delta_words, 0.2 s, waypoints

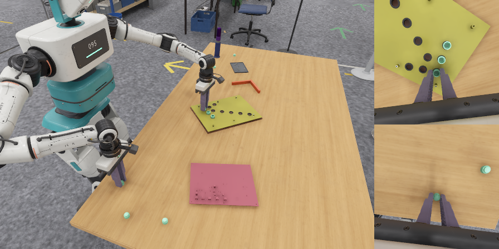R -255 764 568, 0 100 0, -35 0 -94, 19. L 92 752 1036, 0 100 0, -51 0 -86, 19. Base. Camera 783, 0 64 76, 100 0 0

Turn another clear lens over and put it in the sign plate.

R right 1 up 16 tipaway 0 close 5 L down 2 open 15
